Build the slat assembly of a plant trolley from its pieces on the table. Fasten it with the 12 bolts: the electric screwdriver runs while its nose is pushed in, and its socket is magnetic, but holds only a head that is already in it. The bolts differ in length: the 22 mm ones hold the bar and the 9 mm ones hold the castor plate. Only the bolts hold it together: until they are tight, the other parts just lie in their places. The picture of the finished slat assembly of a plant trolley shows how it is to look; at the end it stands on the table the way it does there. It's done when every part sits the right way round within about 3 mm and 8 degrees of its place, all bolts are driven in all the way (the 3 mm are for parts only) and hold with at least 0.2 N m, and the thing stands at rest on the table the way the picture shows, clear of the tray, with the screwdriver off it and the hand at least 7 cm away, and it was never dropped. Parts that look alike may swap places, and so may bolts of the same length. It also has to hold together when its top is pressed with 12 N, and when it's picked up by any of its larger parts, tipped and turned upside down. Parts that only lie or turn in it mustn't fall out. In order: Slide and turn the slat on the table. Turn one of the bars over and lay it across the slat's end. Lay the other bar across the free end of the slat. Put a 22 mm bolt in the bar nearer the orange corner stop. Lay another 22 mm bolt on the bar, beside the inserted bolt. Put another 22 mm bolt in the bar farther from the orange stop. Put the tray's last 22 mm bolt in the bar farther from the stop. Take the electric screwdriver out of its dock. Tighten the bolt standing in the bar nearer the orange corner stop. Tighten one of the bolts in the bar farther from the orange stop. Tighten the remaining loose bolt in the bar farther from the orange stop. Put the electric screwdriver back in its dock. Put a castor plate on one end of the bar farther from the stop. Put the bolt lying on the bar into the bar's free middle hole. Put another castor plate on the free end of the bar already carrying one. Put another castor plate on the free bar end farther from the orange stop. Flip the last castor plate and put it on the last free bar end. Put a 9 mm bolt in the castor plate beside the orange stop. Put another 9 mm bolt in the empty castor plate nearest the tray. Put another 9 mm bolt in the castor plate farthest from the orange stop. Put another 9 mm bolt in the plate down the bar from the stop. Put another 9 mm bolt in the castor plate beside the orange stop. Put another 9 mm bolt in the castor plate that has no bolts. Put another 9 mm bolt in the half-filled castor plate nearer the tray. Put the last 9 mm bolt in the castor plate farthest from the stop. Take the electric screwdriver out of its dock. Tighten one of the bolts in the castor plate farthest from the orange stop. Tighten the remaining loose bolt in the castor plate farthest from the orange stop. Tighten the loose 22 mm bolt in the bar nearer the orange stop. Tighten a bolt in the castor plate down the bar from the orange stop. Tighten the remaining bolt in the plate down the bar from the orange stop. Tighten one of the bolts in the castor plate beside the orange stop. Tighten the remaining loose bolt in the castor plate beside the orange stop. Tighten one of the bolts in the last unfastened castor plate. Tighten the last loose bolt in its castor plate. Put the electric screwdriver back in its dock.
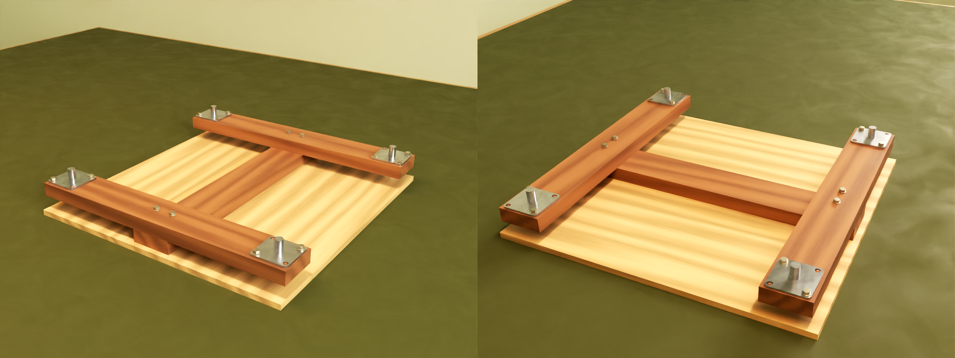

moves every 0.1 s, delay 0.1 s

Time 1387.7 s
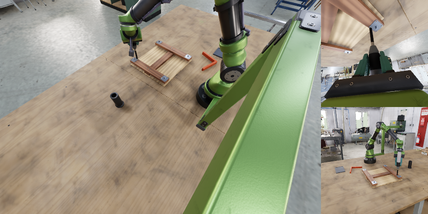C562 R460594407485574566403500478032e532511348

R500503500
R500503500
R500504500
R500504500
R500504500
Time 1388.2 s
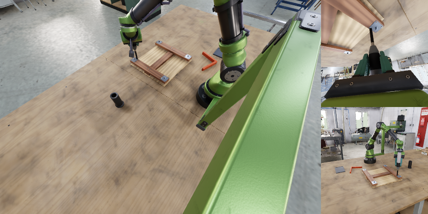C562 R460595407485574566403500478032e531511348

hold
R500504500
hold
hold
hold
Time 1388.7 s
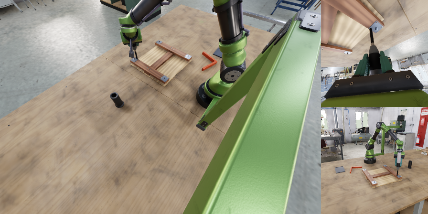C562 R460595407485574566403501478032e531511348

R500504500
hold
hold
hold
hold
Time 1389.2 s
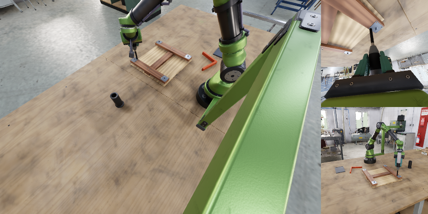C562 R460595407485574566403501478032e531511348

hold
hold
hold
R501504500
hold
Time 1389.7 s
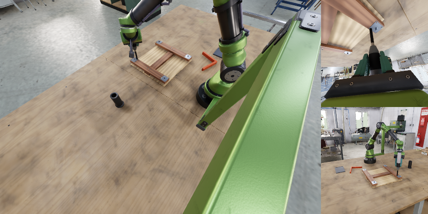C562 R460595407485574566403501478032e531511348

hold
hold
hold
hold
hold
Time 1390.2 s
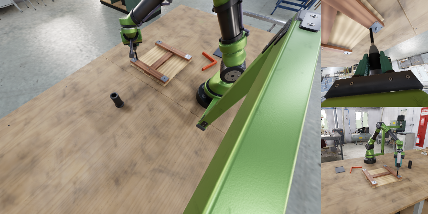C562 R460596407485574566403500478032e531511348

R501504501
hold
hold
hold
hold
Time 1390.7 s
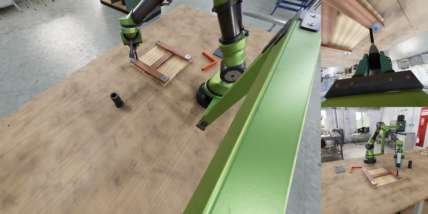C562 R460596407485574566403500477032e531511348

hold
hold
hold
R501504500
hold
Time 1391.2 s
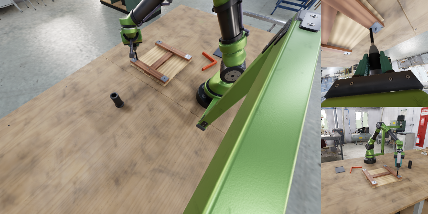C562 R460596407485574566403500477032e531511348

hold
hold
hold
hold
hold
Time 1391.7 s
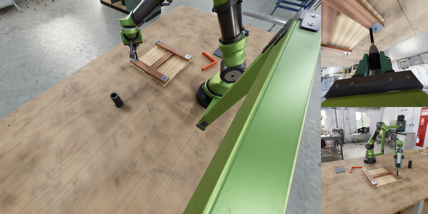C562 R460596407485574566403500477032e531511348

hold
hold
hold
hold
hold
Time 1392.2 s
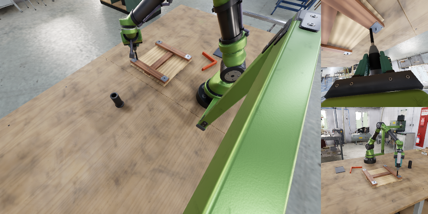C562 R460596407485574566403500477032e531511348

hold
hold
hold
hold
hold
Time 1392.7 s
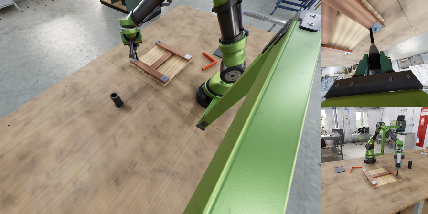C562 R460596407485574566403500477032e531511348

hold
hold
hold
hold
hold
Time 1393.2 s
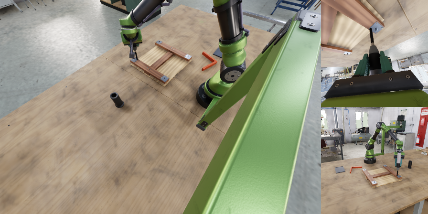C562 R460596407485574566403500477032e531511348

hold
hold
hold
hold
hold
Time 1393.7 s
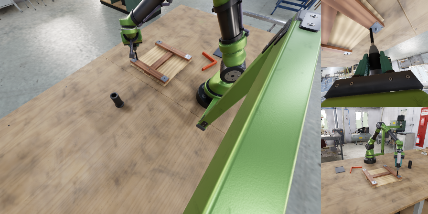C562 R460596407485574566403500477032e531511348

hold
hold
hold
hold
hold
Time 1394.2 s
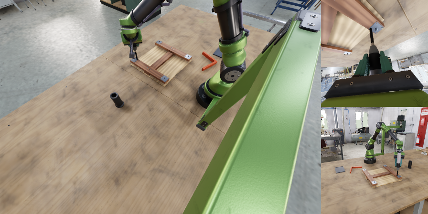C562 R460596407485574566403500477032e531511348

hold
hold
hold
hold
hold
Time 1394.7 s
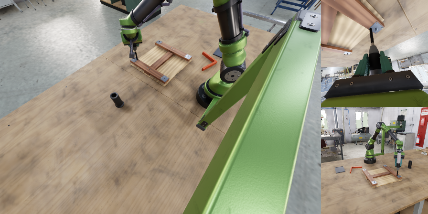C562 R460596407485574566403500477032e531511348

hold
hold
hold
hold
hold
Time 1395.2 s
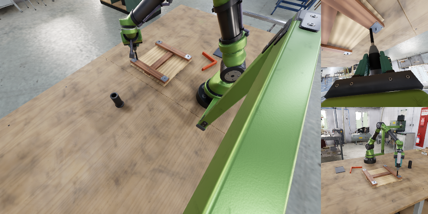C562 R460596407485574566403500477032e531511348

hold
hold
hold
hold
hold
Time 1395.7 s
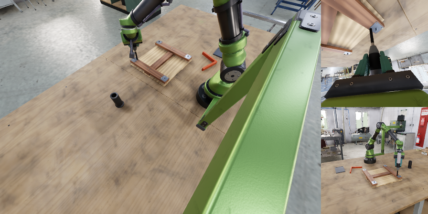C562 R460596407485574566403500477032e531511348

hold
hold
hold
hold
hold
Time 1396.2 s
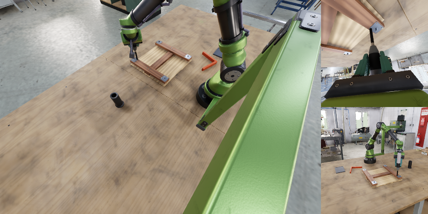C562 R460596407485574566403500477032e531511348

hold
hold
hold
hold
hold
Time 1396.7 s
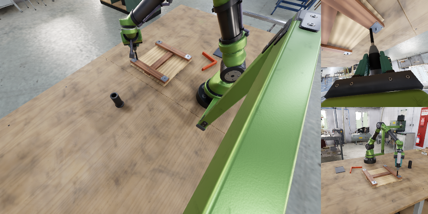C562 R460596407485574566403500477032e531511348

hold
hold
R501502500
R501500500
R501498502498500500500
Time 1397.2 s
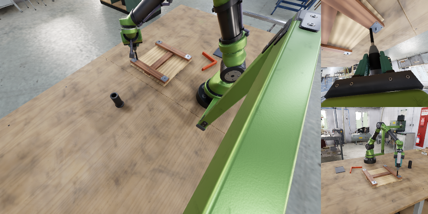C562 R460596407485574566403500477032e531511348

R501498503496500500500
R503498506493501502500
R504498509490501503500
R505499511487500503500
R504500512487500503500
